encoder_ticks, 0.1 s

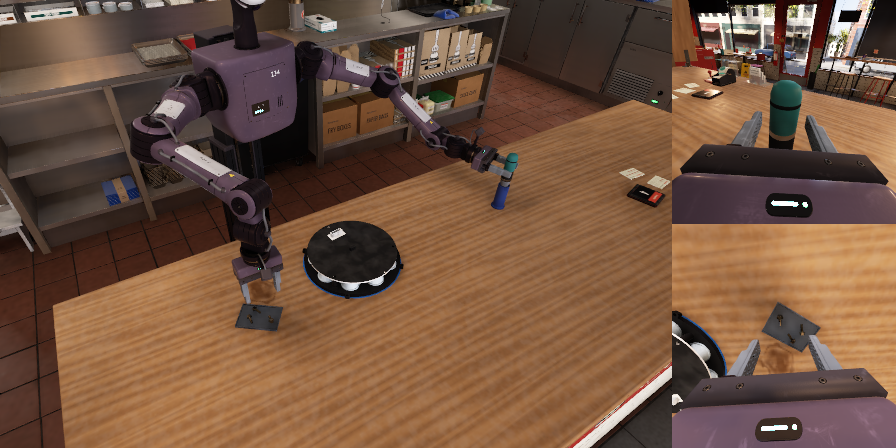R joints 98 49 -112 70 -76 11 -53, 564 -381 116, 1 0 -100, -27 -96 0, 70. L joints 60 55 -95 51 28 -7 -85, 753 535 159, 98 16 -9, 16 -99 0, 62. Torso joints 697. Base. Camera 1197 -748 928, -55 54 -64, 70 71 0
3168,2602,769,2840,1181,2168,1440,70,2733,2674,972,2630,2365,1969,1084,62,697,0,0,2048

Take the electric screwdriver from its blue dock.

3168,2602,769,2840,1181,2168,1440,70,2735,2676,970,2632,2366,1967,1079,22,697,0,0,2048
